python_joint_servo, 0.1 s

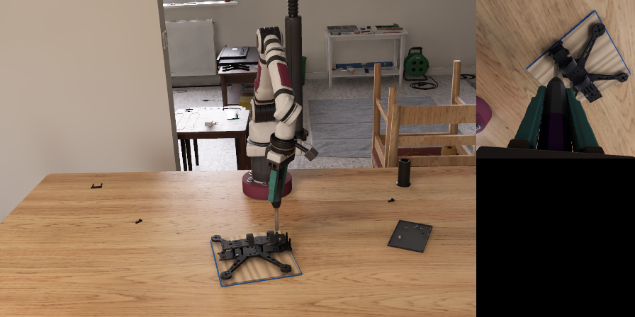R joints -11 27 97 -30 74 115, 382 43 171, -9 -16 -98, 86 -50 0, 28. Camera 1703 94 830, -92 -10 -38, -9 99 -6
arm.servo_j([-0.198, 0.478, 1.691, -0.517, 1.297, 2.013])
arm.gripper.move(0.028)

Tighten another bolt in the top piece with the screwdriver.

arm.servo_j([-0.197, 0.478, 1.693, -0.516, 1.291, 2.013])
arm.gripper.move(0.000)
